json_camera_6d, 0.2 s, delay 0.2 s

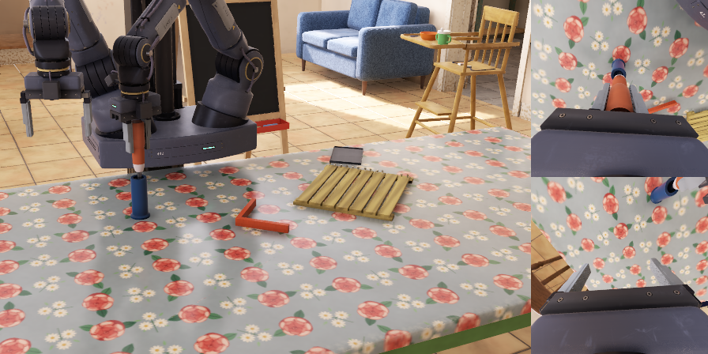R -438 -99 1422, -2 93 35, 100 -1 9, 110. L -303 -74 1590, -2 93 36, 73 -24 64, 34. Base. Camera 1446, 2 -93 -36
{"right": {"position": [-0.438, -0.099, 1.422], "rotation": [-0.089, -0.355, 0.931, 0.996, -0.014, 0.090], "gripper": 0.110}, "left": {"position": [-0.303, -0.074, 1.590], "rotation": [-0.680, -0.276, 0.679, 0.733, -0.236, 0.638], "gripper": 0.034}, "base": [0.000, 0.000, 0.000]}

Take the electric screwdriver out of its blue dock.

{"right": {"position": [-0.438, -0.099, 1.422], "rotation": [-0.089, -0.355, 0.930, 0.996, -0.014, 0.090], "gripper": 0.110}, "left": {"position": [-0.303, -0.130, 1.569], "rotation": [-0.680, -0.276, 0.680, 0.733, -0.233, 0.638], "gripper": 0.000}, "base": [0.000, 0.000, -0.001]}
